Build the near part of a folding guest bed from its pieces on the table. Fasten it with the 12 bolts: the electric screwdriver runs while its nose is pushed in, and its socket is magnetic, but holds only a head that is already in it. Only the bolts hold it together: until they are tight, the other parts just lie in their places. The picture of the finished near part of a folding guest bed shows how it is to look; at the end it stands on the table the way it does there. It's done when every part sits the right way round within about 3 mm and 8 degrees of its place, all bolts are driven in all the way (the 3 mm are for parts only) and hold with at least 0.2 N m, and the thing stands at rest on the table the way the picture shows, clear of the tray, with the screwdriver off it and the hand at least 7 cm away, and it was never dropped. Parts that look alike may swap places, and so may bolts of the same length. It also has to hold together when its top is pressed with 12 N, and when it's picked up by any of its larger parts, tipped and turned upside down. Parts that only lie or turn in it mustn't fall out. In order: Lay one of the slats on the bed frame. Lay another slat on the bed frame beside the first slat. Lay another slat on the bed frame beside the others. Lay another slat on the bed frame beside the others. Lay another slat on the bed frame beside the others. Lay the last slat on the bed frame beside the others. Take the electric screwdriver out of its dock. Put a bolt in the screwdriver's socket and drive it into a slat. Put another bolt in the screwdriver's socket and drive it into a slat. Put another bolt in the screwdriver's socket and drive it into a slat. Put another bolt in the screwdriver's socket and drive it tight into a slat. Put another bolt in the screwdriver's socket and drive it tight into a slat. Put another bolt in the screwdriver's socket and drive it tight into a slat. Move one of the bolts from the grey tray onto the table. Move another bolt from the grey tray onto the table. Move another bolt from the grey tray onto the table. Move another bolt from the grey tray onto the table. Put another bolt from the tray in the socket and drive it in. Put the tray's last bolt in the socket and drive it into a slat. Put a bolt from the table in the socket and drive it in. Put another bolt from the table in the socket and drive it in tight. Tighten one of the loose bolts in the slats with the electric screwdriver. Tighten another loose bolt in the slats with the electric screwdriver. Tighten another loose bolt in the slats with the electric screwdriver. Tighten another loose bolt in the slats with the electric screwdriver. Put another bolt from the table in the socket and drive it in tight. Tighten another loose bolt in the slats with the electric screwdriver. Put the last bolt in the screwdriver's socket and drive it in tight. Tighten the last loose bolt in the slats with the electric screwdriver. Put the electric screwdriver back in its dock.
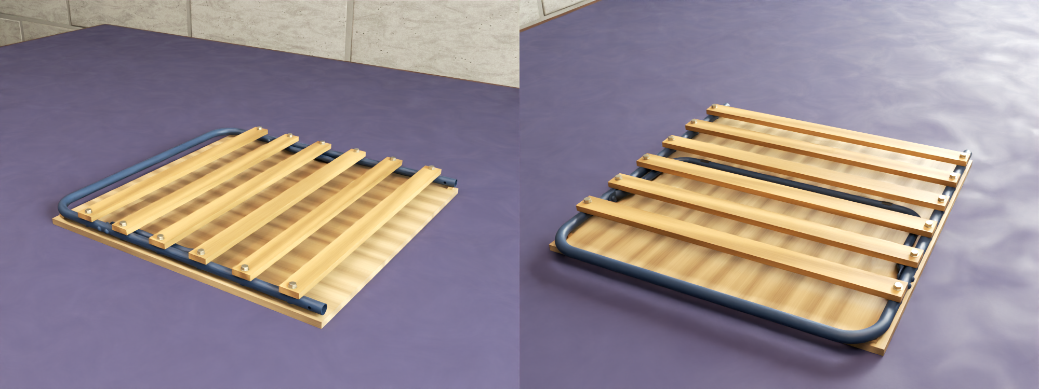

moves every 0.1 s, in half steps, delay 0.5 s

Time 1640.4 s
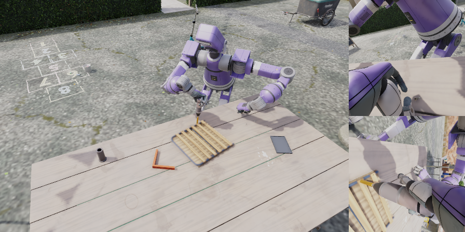C540 R541720523533568434576522561000t571593579i521536583m504538572r488543547e485718594 L622758564518595525581500442005t518467607i518439608m506457574r490460566e685687576

R489502481515502490500
R496484497502502499500e494482501
R508466516488502508500
R519450535475500517500
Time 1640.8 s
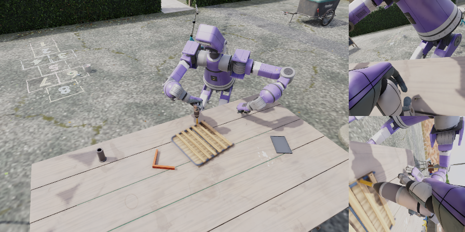C540 R536723514543576451577497564000t571593579i521536583m504538572r488543547e490710587 L622758564518595525581500442005t518467607i518439608m506457574r490460566e685688576

R526446550466500521500
R529452557462500523500
R527466552467500518500
R523478538476498514500
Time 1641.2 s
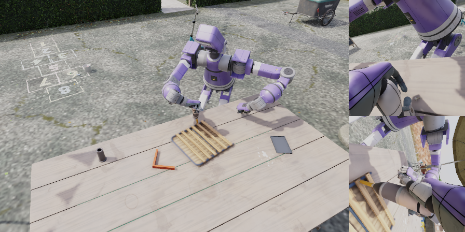C540 R536721513544576453578494563000t571593579i521536583m504538572r488543547e489706586 L622758564518595525581500442005t518467607i518439608m506457574r490460566e685687576

R513488523486498509500
R507494510
hold
hold
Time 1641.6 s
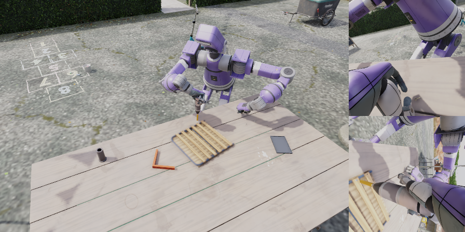C540 R541711523532567433577523560000t571593579i521536583m504538572r488543547e480709593 L622758564518595526581500442005t518467607i518439608m506457574r490460566e685687576

hold
hold
hold
hold
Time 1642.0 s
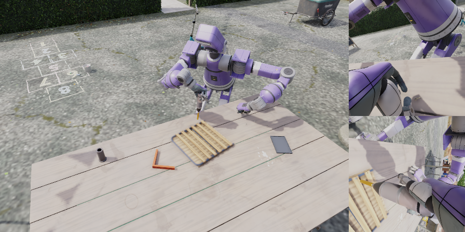C540 R543709526530564429575529559000t571593579i521536583m504538572r488543547e479709594 L622758564518595526581500442005t518467607i518439608m506457574r490460566e685687576

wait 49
L503504505500506500500
L507510510500514500500
L510516515500520500500
L511518519500524500500
L510520517500522500500
L508520512500516500500
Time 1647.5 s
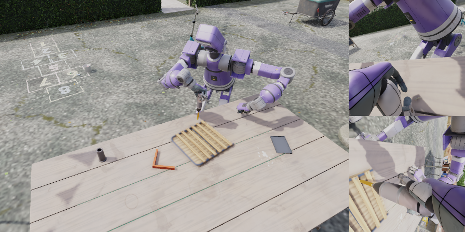C540 R543709526531564429575529559000t571593579i521536583m504538572r488543547e479709594 L622759564518595525580500440005t518467607i518439608m506457574r490460566e685688576

L503518507
L502514504500504500500
L501508502
hold
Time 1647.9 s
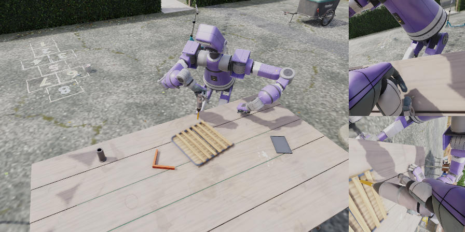C540 R543709526531564429575529559000t571593579i521536583m504538572r488543547e479709594 L625762567522595522570500429005t518467607i518439608m506457574r490460566e684688574

hold
L500500500
hold
hold
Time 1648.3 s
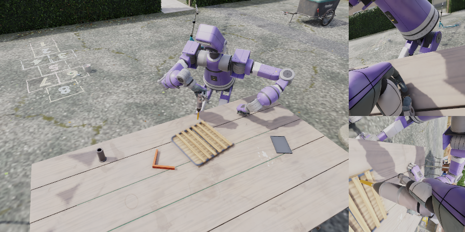C540 R543709526531564429575529559000t571593579i521536583m504538572r488543547e479709594 L625766568523595521567500426005t518467607i518439608m506457574r490460566e683689573

hold
L500502500
hold
L500502500
L500504500
L501504502
hold
L501502502
L500504500
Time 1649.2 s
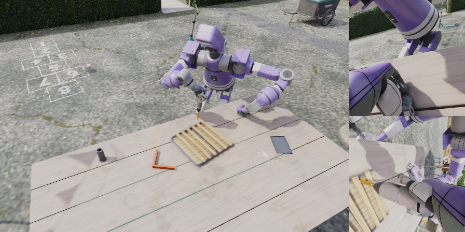C540 R543709526531564429575529559000t571593579i521536583m504538572r488543547e479709594 L625766568523595521567500426005t518467607i518439608m506457574r490460566e683689573

L500500500
hold
hold
hold
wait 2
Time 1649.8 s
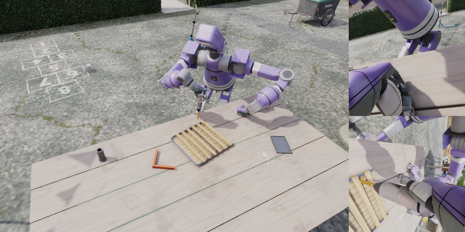C540 R543709526531564429575529559000t571593579i521536583m504538572r488543547e479709594 L625766568523595521567500426005t518467606i518439608m506457574r490460566e683689572

hold
Lt499500500
L500504500
Lt500499499i500501499
L500504500t500497499i500503499m500500499r500499498
Lt500495498i500505498m500500497r500500497
Lr500500497
Lm500500497r500500497
Lt500498500i500502500m500500497r500500497
Lm500500497r500500497
Lt500498500i500502500m500500497r500500497
Lm500500497r500499497
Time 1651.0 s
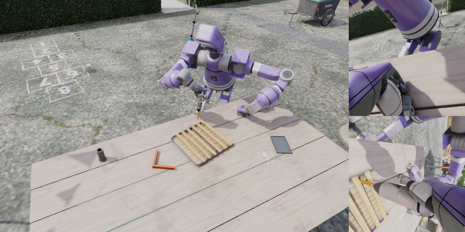C540 R543709526531564429575529559000t571593579i521536583m504538572r488543547e479709594 L625767568523595521567500426000t518464605i519442606m506457572r490460564e683689572

Lt500498500i500502500m500500497r500499497
Lt500498500i500502500m500500497
Lt500498500r500499498
Lt500498500i500502500m500499498
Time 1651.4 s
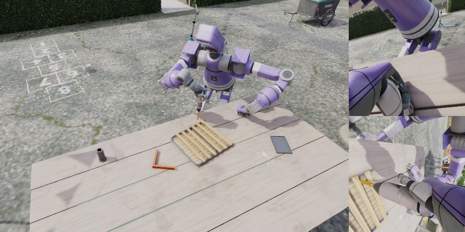C540 R543709526531564429575529559000t571593579i521536583m504538572r488543547e479709594 L625767568523595521567500426000t518462604i519444606m506457568r490460560e683689572

Lr500499499
Lt500497499i500503499m500499499r500499499
hold
hold
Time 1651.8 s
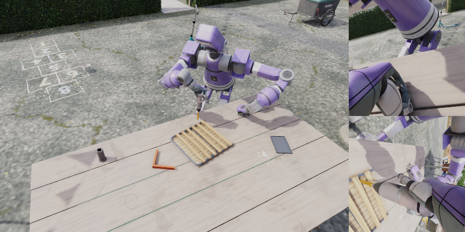C540 R543709526531564429575529559000t571593579i521536583m504538572r488543547e479709594 L625767568523595521567500426000t518460605i519446606m506457565r490459557e683689572

hold
L500498500t500498499i500502499r500500501
L500494500m500500501
L500486500t500499500m500500502r500500502
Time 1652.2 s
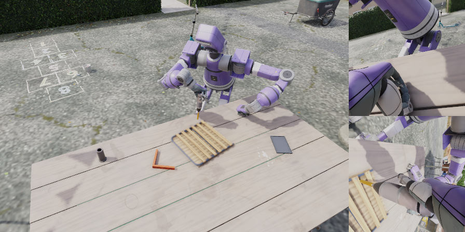C540 R543709526531564429575529559000t571593579i521536583m504538572r488543547e479709594 L625767568523595521567500426000t518460605i519446607m506456563r490457556e683689572

L501478502i500501500r500501502
L501470502m500500502r500501502
L500462500m500500502r500501502
L500472500
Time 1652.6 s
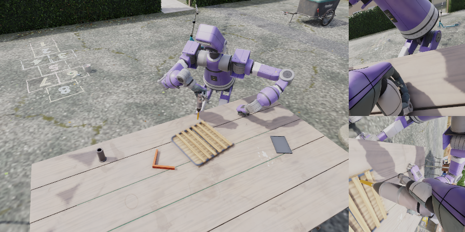C540 R543709526531564429575529559000t571593579i521536583m504538572r488543547e479709594 L625766568523595521567500426000t518460605i519446607m506455563r490457556e683689572

Lm500500502
Lr500500501
hold
hold
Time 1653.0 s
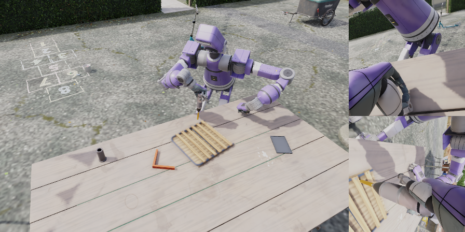C540 R543709526531564429575529559000t571593579i521536583m504538572r488543547e479709594 L625760568523595521567500426000t518460605i519446607m506456566r490458558e684688575

hold
hold
hold
hold
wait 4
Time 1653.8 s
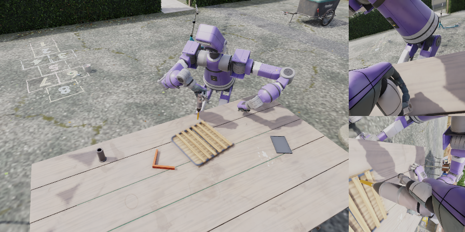C540 R543709526531564429575529559000t571593579i521536583m504538572r488543547e479709594 L625759568523595521567500426000t518459605i519446607m506456567r490458560e685688575

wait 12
R501496502 L502498499
R511480499503504496500 L504478500495502504500
R523462498503510492500 L508456498492506511500
R545458492503516488500 L514442491485512520500
R564466485505522482500 L519438484480518527500
R580484477504524480500 L518448478475522536500
R587502474503526479500 L513460472471526542500e516498557
R583524474500522482500 L501476464473528546500
R574540474499516485500 L490488456473530550500
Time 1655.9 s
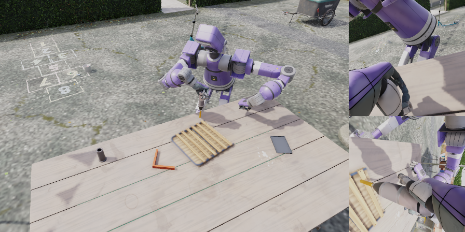C540 R548704525529563428581524554000t571593579i521536583m504538572r488543547e481707592 L627751567516598514563501423000t518459605i519446607m506456567r490458560e687685581

R560544476499510489500 L478498449476530551500
R545544483501506493500 L469506444478528552500
R537536489 L456512439481528553500
R532528493 L446518437483528552500
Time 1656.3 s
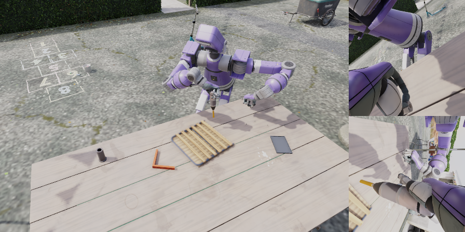C540 R565704519525561425591511539000t571593579i521536583m504538572r488543547e490711587 L628742561487599495548502412000t518459605i519446607m506456567r490458560e691684592

R524520495500500500500 L439522438486526551500
R521516497 L434528436488524550500
L432536437492520544500e448514405
L435544442493518537500
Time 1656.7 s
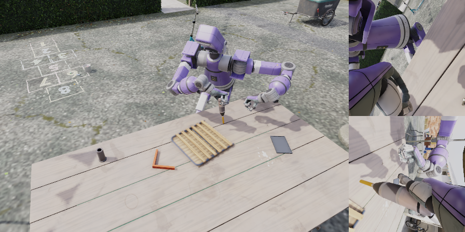C540 R575713515525559423594506535000t571593579i521536583m504538572r488543547e497718586 L620742549449585487528502404000t518459605i519446607m506456567r490458560e690686587

R500498500 L436550453495514531500
L442554466497510521500e441528431
L450546479497506512500
L456536488498502505500
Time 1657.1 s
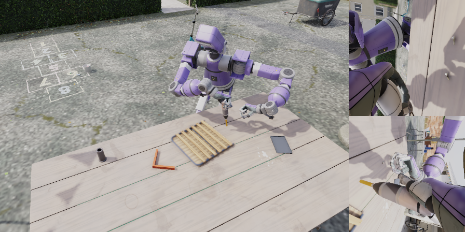C540 R580716514525558423594506535000t571593579i521536583m504538572r488543547e500719586 L605747535421561493510502400000t518459605i519446607m506456567r490458560e681689569

L468530498
L475524499500500500500i500502499
L483520501
L489514501
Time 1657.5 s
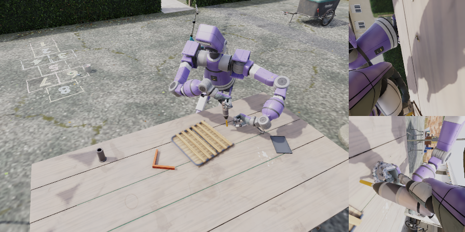C540 R580717514525559423594506535000t571593579i521536583m504538572r488543547e500719585 L592757528411546500501501400000t518459605i519446607m506456567r490458560e668694554

L496508500
hold
hold
hold
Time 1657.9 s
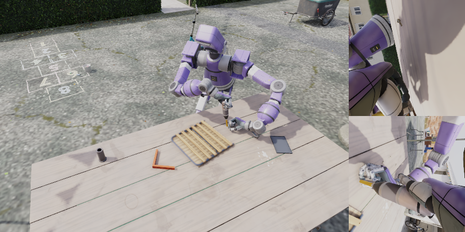C540 R580716514525558423594506535000t571593579i521536583m504538572r488543547e500719585 L586763527411545500500501400000t518459605i519446607m506456567r490458560e664697550

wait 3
L501502502
hold
L500504500498500501500
L500504500
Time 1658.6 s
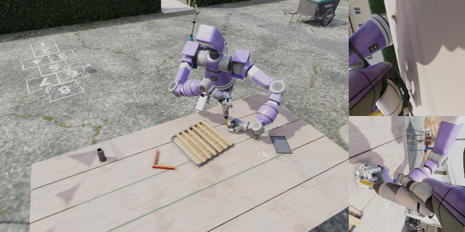C540 R580716514525558423594506535000t571593579i521536583m504538572r488543547e500719585 L586764527411546500500501400000t518459605i519446607m506456567r490458560e663698550

hold
L500500500
hold
hold
hold
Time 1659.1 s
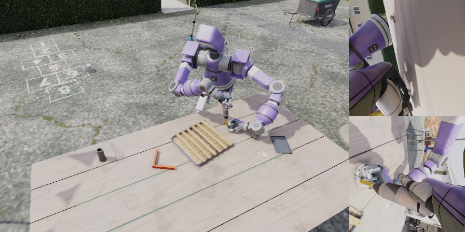C540 R580716514525558423594506535000t571593579i521536583m504538572r488543547e500719585 L586764527411545500500500400000t518459605i519446607m506456567r490458560e663698550

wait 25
R502502504
R502506508
R502512510 L500502500
R502514510 L500504500
R503514507
R503510505
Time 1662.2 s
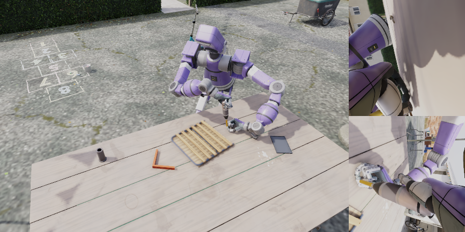C540 R580716514525558423594506535000t571593579i521536583m504538572r488543547e500719585 L586764527411545500500500400000t518459605i519446607m506456567r490458560e663698550

R502508504
R501506502 L501502502
R501504502
hold
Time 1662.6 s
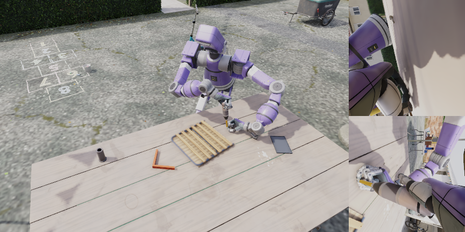C540 R581719516525558423594506534000t571593579i521536583m504538572r488543547e500722587 L586764527411545500500500400000t518459605i519446607m506456567r490458560e663698550

R501500502
R502502499
hold
R502500499
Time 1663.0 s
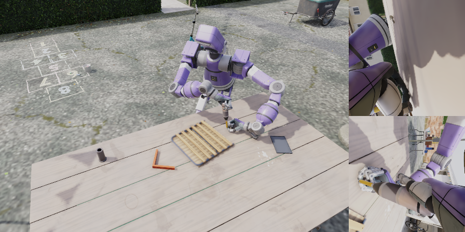C540 R581721516525558423594506535000t571593579i521536583m504538572r488543547e500723587 L586764527411545500500500400000t518460605i519447607m506456567r490458560e663698550

R501500502
hold
R500500500
hold
